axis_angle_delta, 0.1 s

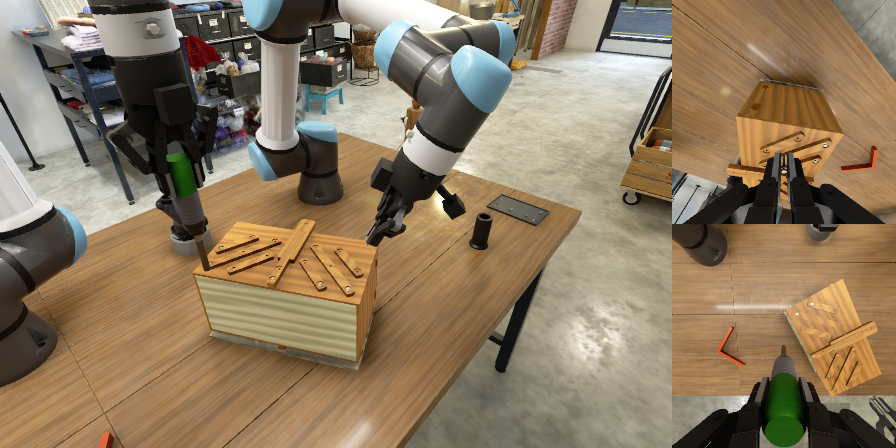R 394 -131 395, 1 0 -100, 0 100 0, 31. L 542 103 250, -36 -21 -91, 61 -79 -6, 6. Camera 854 -306 619, -58 58 -57, 72 70 -3

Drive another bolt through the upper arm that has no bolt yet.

right position: 0.0 0.0 0.1; rotation: 0.82 0.58 -0.01 0.2; gripper: 2.1
left position: -0.3 -2.1 -1.5; rotation: -0.29 -0.37 -0.88 6.8; gripper: 0.0
